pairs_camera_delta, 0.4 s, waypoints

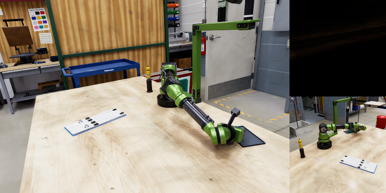R 404 145 852, 69 4 72, -71 -18 68, 14. Camera 473, -8 -94 -33

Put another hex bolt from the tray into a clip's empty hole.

position x=-1 y=+1 z=-2 rotation rx=+0.0 ry=+0.4 rz=+0.2 grip=-14
